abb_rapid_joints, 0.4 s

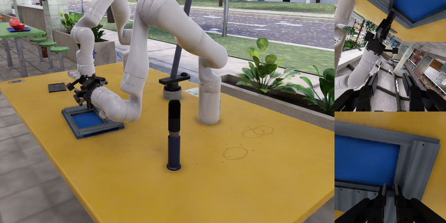R joints 51 42 24 101 -25 42 -13, 444 -58 50, 0 0 -100, 2 -100 0, 14. L joints -17 62 -11 100 -75 85 -50, 522 103 189, 1 -100 0, 87 1 -50, 54. Camera 914 1144 536, -56 -73 -39, -79 61 0
T_ROB_R: MoveAbsJ [51.0,42.3,24.4,101.3,-24.6,41.9,-12.5], vmax, fine, tool0;
T_ROB_R: g_MoveTo 14.5;
T_ROB_L: MoveAbsJ [-17.1,62.2,-10.9,100.2,-75.5,84.7,-49.7], vmax, fine, tool0;
T_ROB_L: g_MoveTo 54.3;

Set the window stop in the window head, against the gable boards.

T_ROB_R: MoveAbsJ [50.9,42.6,24.2,101.5,-24.8,41.6,-12.7], vmax, fine, tool0;
T_ROB_R: g_MoveTo 9.7;
